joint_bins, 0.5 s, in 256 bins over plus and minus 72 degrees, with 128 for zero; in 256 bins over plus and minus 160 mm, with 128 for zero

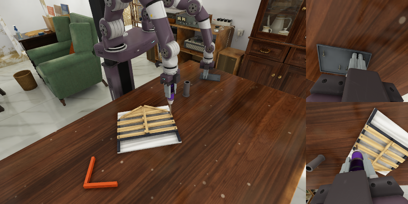R joints 9 31 28 95 1 25 -2, 449 -248 937, 3 1 -100, -15 -99 -1, 35. L joints 11 60 33 66 4 21 -93, 480 264 775, 1 -2 -100, -98 -20 -1, 4. Torso joints 776. Base. Camera 753 -846 1423, -44 64 -63, 84 53 -5

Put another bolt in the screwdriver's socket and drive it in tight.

128 128 128 128 128 128 128 0 128 128 128 128 128 128 129 0 128 128 128 128
